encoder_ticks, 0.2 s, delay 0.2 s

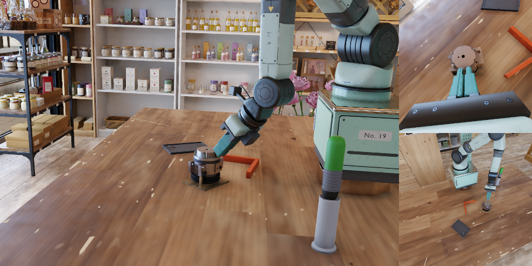R joints -39 47 3 133 -105 42 3, 366 109 105, 53 -36 -77, -60 -80 -4, 6. Camera 312 1167 430, 10 -96 -26, -99 -11 3
1604,2587,2079,3558,857,2525,2083,6

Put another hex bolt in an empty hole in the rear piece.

1605,2591,2079,3556,854,2525,2086,4
